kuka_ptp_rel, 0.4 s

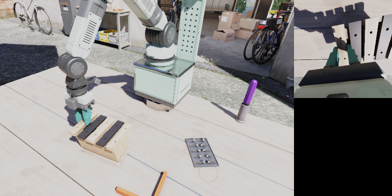R joints 3 44 -6 106 8 31 -23, 469 -89 134, 0 0 -100, -16 99 0, 30. Camera 817 419 596, -72 -45 -53, -55 84 2

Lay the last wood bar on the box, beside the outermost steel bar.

PTP_REL {A1 0.02, A2 0.22, A3 0.05, A4 -0.03, A5 0.01, A6 -0.20, A7 0.01}
GRIP(19.5)
